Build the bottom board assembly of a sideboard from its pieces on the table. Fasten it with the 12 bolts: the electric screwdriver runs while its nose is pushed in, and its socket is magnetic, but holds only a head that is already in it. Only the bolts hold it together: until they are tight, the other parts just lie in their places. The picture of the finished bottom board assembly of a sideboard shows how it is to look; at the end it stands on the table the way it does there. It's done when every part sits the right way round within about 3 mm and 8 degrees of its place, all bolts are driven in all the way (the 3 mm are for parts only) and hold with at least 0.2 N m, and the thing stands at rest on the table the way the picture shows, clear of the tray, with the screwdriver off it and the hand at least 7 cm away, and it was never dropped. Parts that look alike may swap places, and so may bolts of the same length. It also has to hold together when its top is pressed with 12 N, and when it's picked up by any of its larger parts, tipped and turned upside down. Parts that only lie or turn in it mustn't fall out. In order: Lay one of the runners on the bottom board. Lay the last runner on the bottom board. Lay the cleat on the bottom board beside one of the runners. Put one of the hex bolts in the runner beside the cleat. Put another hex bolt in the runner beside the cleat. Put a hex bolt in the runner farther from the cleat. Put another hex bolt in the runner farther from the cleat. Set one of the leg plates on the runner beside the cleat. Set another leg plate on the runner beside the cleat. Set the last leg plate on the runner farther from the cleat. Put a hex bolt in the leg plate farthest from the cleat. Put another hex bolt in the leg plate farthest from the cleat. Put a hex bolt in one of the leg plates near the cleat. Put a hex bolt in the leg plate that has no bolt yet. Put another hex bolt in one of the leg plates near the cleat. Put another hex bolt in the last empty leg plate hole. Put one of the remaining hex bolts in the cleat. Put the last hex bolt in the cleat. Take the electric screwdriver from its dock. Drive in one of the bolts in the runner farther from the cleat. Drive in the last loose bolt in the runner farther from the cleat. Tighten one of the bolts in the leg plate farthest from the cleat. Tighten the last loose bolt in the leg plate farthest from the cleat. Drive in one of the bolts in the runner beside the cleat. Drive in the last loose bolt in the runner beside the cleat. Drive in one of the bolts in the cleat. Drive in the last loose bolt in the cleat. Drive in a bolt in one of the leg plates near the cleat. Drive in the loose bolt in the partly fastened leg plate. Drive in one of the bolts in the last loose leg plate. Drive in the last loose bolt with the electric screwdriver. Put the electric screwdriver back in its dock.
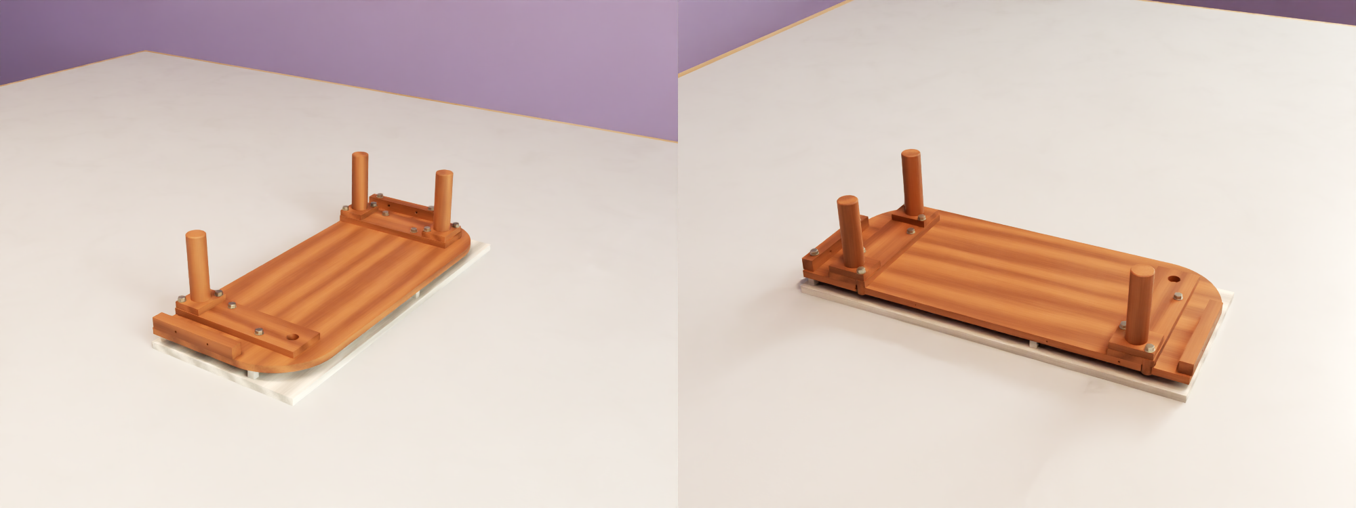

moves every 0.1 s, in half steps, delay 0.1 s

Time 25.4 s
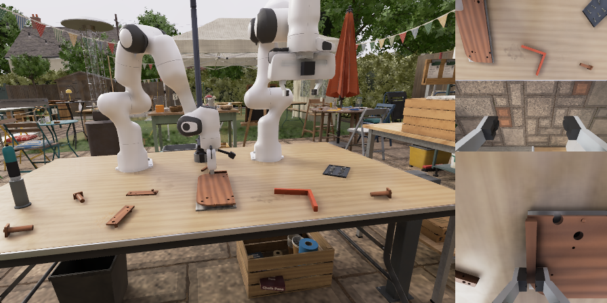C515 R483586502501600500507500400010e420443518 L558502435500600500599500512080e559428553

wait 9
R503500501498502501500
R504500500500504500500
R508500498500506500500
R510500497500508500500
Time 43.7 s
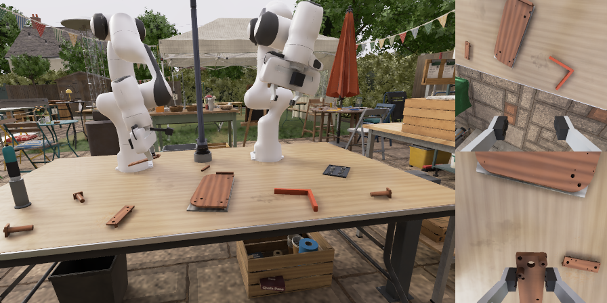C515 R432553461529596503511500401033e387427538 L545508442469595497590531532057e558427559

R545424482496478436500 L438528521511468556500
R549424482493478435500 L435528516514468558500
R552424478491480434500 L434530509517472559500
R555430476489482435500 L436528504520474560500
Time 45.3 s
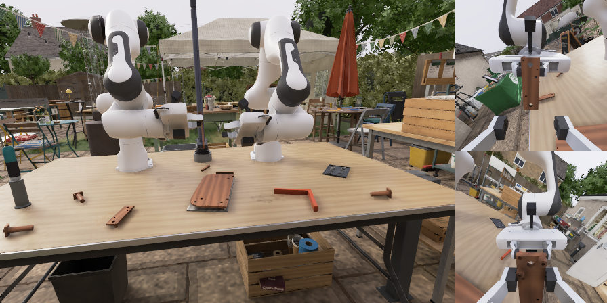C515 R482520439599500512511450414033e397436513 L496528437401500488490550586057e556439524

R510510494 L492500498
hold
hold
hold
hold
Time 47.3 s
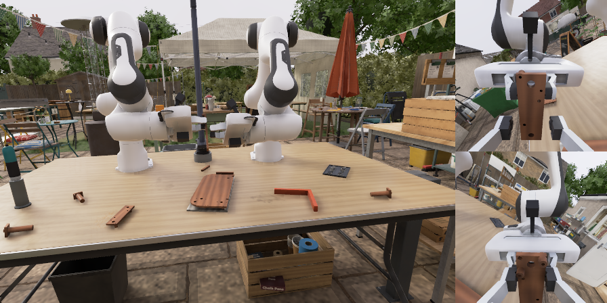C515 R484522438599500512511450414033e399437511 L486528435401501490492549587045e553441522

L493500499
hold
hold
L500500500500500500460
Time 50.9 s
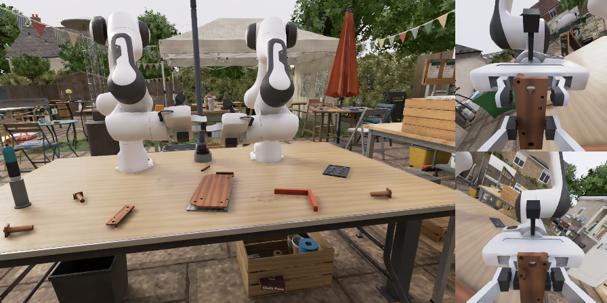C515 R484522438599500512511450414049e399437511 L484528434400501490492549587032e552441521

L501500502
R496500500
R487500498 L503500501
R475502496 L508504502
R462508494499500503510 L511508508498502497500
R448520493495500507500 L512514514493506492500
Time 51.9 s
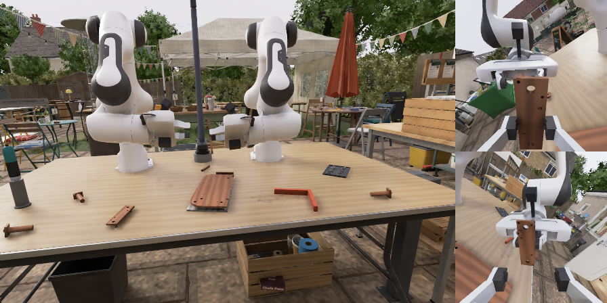C515 R469528435598512512517444419059e396437510 L487532439401510497503556582032e552441523

R434566480464488555500 L503534537464536461500
R431566479463484557500 L501534534464538461500
R428566478464482559500 L502532531464540465500
R431566479465480561500 L504532532464540468500
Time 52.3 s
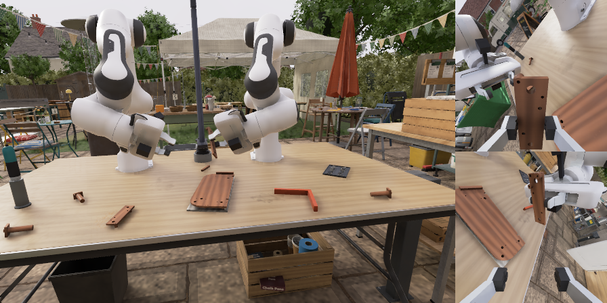C515 R455542431586549512545437436059e395436512 L488539447408537514538569562032e550439526

R432566481468478562500 L504532532463542470500
R430566482470474561500 L504532532462544473500
R429566480474472560500 L502532531463548475500
R428568478477470561500e539520483 L503530530463550475500
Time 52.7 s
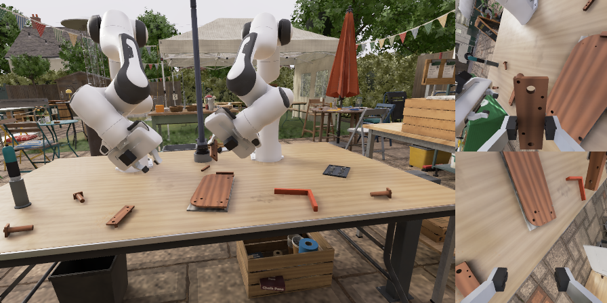C515 R440555427556582508577451460059e397436511 L489546453425561526566570526032e548438528

R430568477480470559500 L503530530464552477500
R432562481485472554500 L505528529463552479500
R437554485487476546500 L503528530464554481500
R450544489491482533500 L502528529465554483500
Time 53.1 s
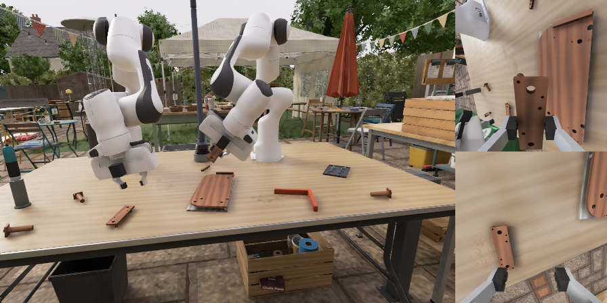C515 R425569422518598504597483484059e405441507 L490552459448579531578559481032e545437531

R465532490494488522500 L502530529468556484500
R477518492 L502528529469556485500
R489508497 L502526529470556487500
L502526529473554488500
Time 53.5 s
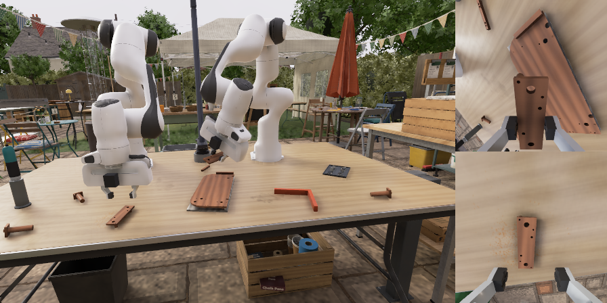C515 R417575420501600500600499494059e409445504 L490558465470591528568541439032e543436534

R500502500 L503528526475554489500
L503526526475556489500
L501526527476556490500
L501526527475556493500
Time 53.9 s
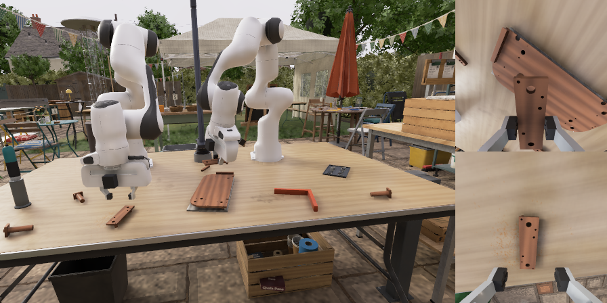C515 R416576420501600500600499494059e409445504 L491563470487597518539522411032e541435537

L503528526477554492500
L501530527480548493500
L500536525485540494500
L501540522491528496500
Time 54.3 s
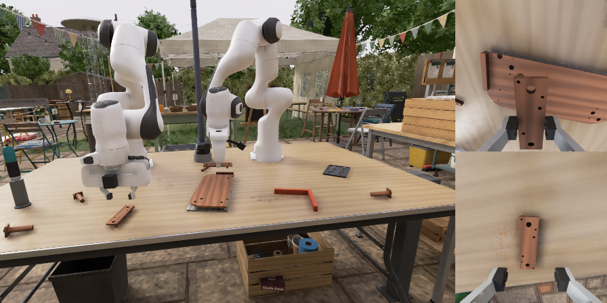C515 R416576420501600500600499493059e409445504 L491569475497600505502505400032e540435538

L502540515495516498500
L500532509497508499500
L501526506
L501514502
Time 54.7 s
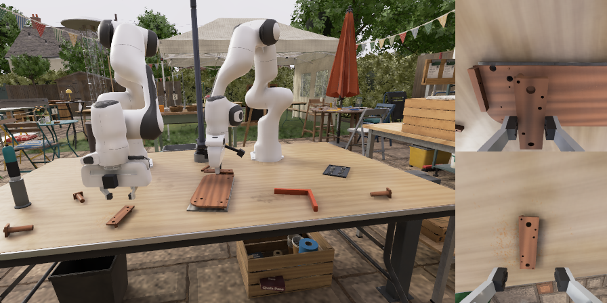C515 R416576420501600500600499493059e409445504 L491577479500600500487500401032e536437534

L502508499
hold
L500500500
hold
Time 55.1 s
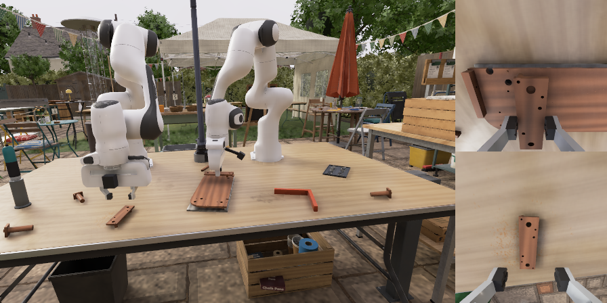C515 R416576420501600500600499493059e409445504 L491579479500600500487500401032e535438533

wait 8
L499500503
L500500512504500500500
L502502524511500499500
L506506536515500498500e499496507
L506510543519500496500
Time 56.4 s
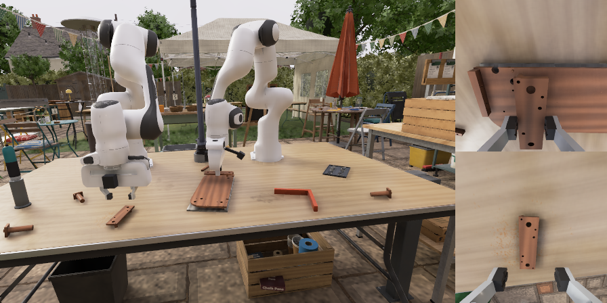C515 R416576420501600500600499493059e409445504 L492579482500600503487503401032e536438533

L505512541517500497500
L503514530512500498500
L503514517508500498500
L501512506
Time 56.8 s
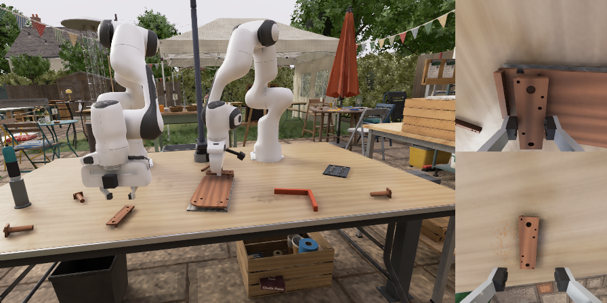C515 R416576420501600500600499493059e409445504 L493581489502599514487514402032e535438534

L500508500
L499506498
L501506497
L500504496
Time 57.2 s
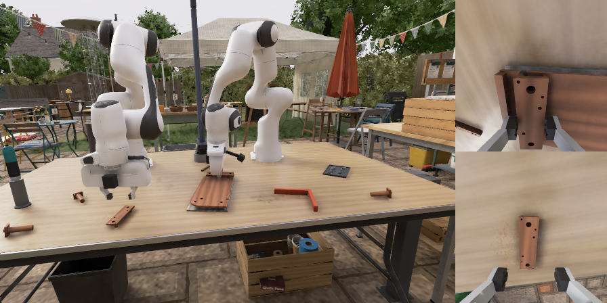C515 R416576420501600500600499493059e409445504 L493583490502599516487516402032e535439532

L500502496
hold
L500502500
L499504503
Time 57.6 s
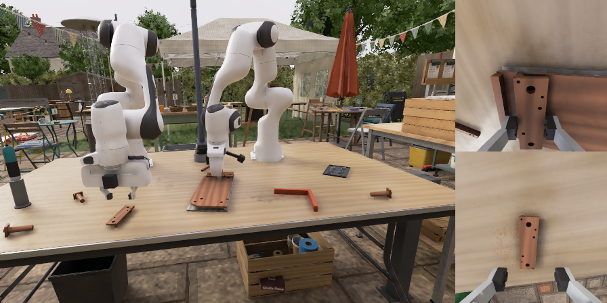C515 R416576420501600500600499493059e409445504 L493584490502599516488516402032e534439531

hold
hold
L501500502498500501500
L503502501497500502500
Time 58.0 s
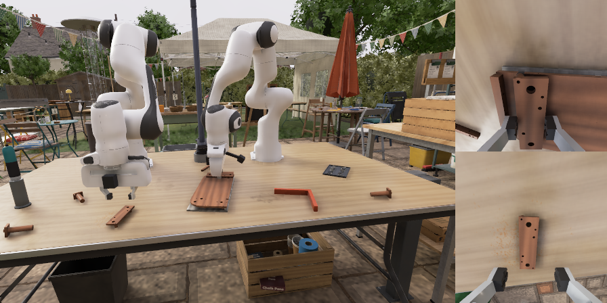C515 R416576420501600500600499493059e409445504 L493585490502599516487516402032e534440531

L502502499494500501500
L499502498494500501500
L497502499491500500500
L497502499491500500500
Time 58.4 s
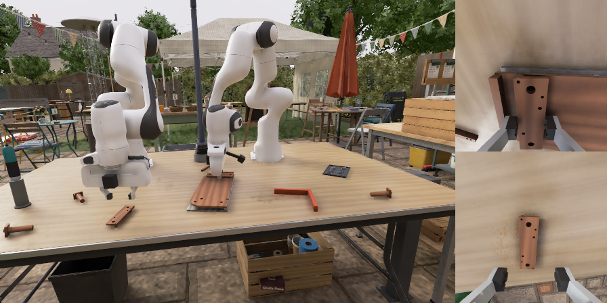C515 R416576420501600500600499493059e409445504 L493585490501599512488512401032e534439532

L498502501492500502500
L500500500492500502500
L500500500490502503500
L500502500491502500500
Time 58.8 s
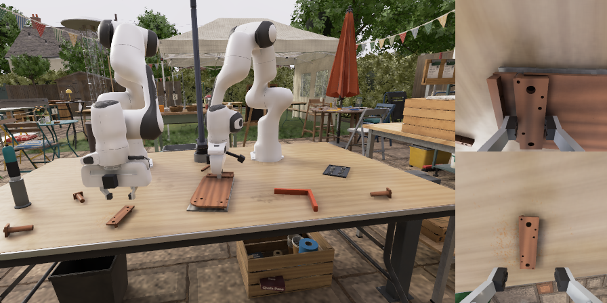C515 R416576420501600500600499493059e409445504 L493585490500600505488505401032e533439533

L500502500493500499500
L500502500496500500500
hold
L500500500498500501500
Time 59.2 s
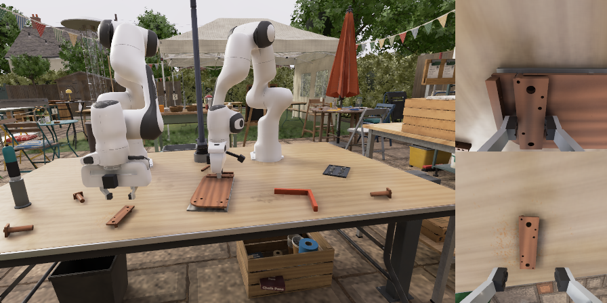C515 R416576420501600500600499493059e409445504 L493585490500600501487501401032e531439534

hold
hold
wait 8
L500504500
L502506499
